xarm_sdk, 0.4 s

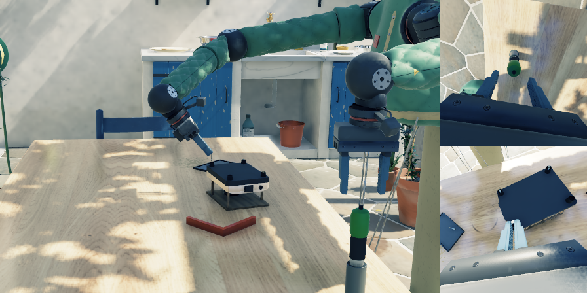R 740 162 136, -65 1 -76, 1 100 0, 6. L 534 905 247, -1 0 -100, 99 -10 -1, 60. Camera 951 1983 593, -13 -96 -24, -99 13 2
right.set_servo_cartesian([740.0, 162.0, 136.0, 179.7, -40.2, 179.9])
right.set_gripper_position(45)
left.set_servo_cartesian([533.6, 905.3, 247.3, -179.6, -0.2, 84.0])
left.set_gripper_position(460)

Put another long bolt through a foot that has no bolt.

right.set_servo_cartesian([739.4, 161.8, 125.6, 181.3, -41.0, 177.6])
right.set_gripper_position(0)
left.set_servo_cartesian([533.6, 905.3, 247.3, -179.7, -0.3, 84.0])
